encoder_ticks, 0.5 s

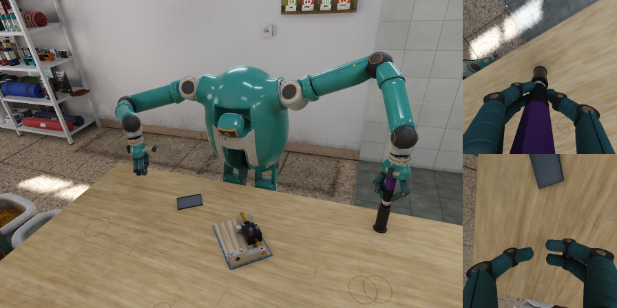R joints 40 76 -27 121 83 -97 29, 370 -331 161, 0 0 -100, 94 34 0, 17, tips 0 -18 130, 12 16 130, -12 16 130. L joints 50 121 -77 96 119 -58 -138, 253 632 164, -2 -2 -100, 51 86 -2, 16, tips 0 16 145, 12 -15 146, -12 -19 146. Torso joints 477. Base. Camera 1220 502 906, -77 -37 -53, -38 92 -9
2507,2916,1745,3427,2989,940,2376,17,0,-18,130,12,16,130,-12,16,130,2614,3420,1173,3146,3400,1386,482,16,0,16,145,12,-15,146,-12,-19,146,477,0,0,2048

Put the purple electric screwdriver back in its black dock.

2506,2917,1746,3427,2989,941,2376,17,0,-18,130,12,16,130,-12,16,130,2609,3412,1168,3147,3396,1398,486,1,0,-13,130,12,9,135,-12,7,134,477,0,0,2048
